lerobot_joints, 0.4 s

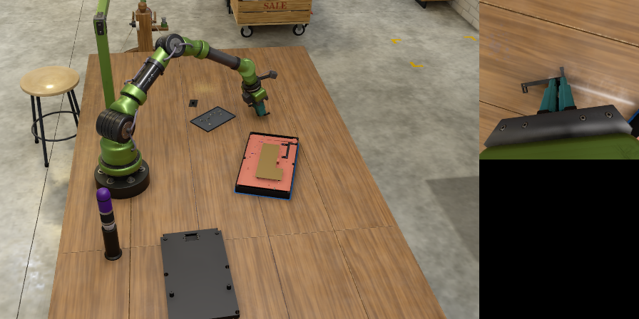R joints -53 58 -32 72 25 46 156, 504 344 778, 31 16 -94, 45 -89 0, 8. Camera 143 -1389 1902, 13 78 -61, 99 -14 3
{"j1.pos": -53.5, "j2.pos": 57.9, "j3.pos": -32.3, "j4.pos": 71.5, "j5.pos": 24.8, "j6.pos": 46.1, "j7.pos": 155.6, "grip.pos": 9}

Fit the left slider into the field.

{"j1.pos": -53.3, "j2.pos": 54.4, "j3.pos": -32.0, "j4.pos": 73.8, "j5.pos": 23.6, "j6.pos": 47.2, "j7.pos": 152.7, "grip.pos": 6}
